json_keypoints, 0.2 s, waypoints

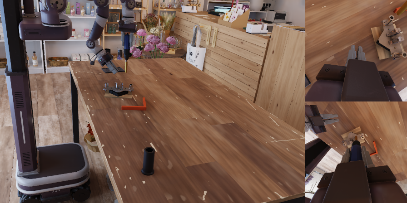R 447 -136 1053, 1 1 -100, 87 -50 0, 34. L 417 1 847, 58 -37 -73, -61 -79 -9, 9. Base. Camera -26 -1707 1426, 35 84 -40, 93 -36 7
{"right": {"points": [446.3, -137.7, 1172.7, 423.5, -122.6, 1052.8, 470.5, -149.5, 1052.7]}, "left": {"points": [347.6, 45.6, 934.0, 407.9, -10.4, 845.5, 425.9, 12.7, 848.0]}, "base": [0.0, 0.0, 0.000]}

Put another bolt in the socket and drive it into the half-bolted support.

{"right": {"points": [471.3, -106.2, 1191.0, 453.6, -93.0, 1071.1, 491.8, -114.7, 1071.1]}, "left": {"points": [361.2, 89.9, 943.4, 421.1, 48.7, 846.8, 437.1, 73.3, 850.8]}, "base": [0.0, 0.2, 0.000]}
